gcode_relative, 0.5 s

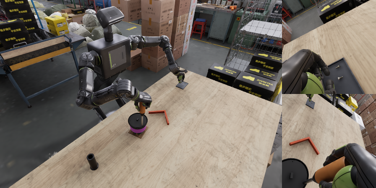R 534 -207 267, 0 1 -100, 26 97 1, 28, tips 15 24 124, 24 67 125, 6 67 125, -10 43 56, -21 41 51. L 420 483 19, 21 2 -98, 8 -100 0, 2, tips 18 -34 106, 18 -59 108, 7 -44 74, -10 -40 66, -21 -39 59. Base. Camera 950 -672 884, -52 57 -64, 74 67 -1

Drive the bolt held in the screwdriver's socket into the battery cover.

T1 G91 G1 X-0.8 Y-2.5 Z-1.7 A0.0 B0.0 C0.0 S13.1
